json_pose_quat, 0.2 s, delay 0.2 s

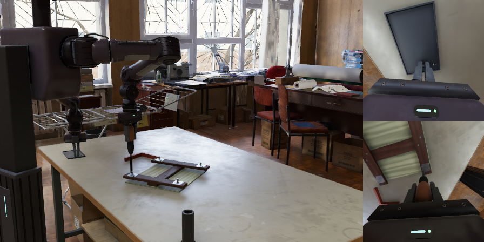R 353 -165 201, 0 0 -100, -100 0 0, 34. L 446 326 15, 0 0 -100, 73 -68 0, 6. Base. Camera -931 -1360 651, 80 57 -21, 58 -82 0
{"right": {"position": [0.353, -0.165, 0.201], "rotation": [0.002, 0.708, -0.706, 0.000], "gripper": 0.034}, "left": {"position": [0.446, 0.326, 0.015], "rotation": [0.002, 0.916, 0.401, 0.001], "gripper": 0.006}, "base": [0.000, 0.000, 0.000]}

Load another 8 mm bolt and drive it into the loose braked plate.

{"right": {"position": [0.354, -0.165, 0.196], "rotation": [-0.001, 0.708, -0.706, 0.002], "gripper": 0.001}, "left": {"position": [0.447, 0.325, 0.014], "rotation": [0.002, 0.916, 0.400, 0.002], "gripper": 0.000}}
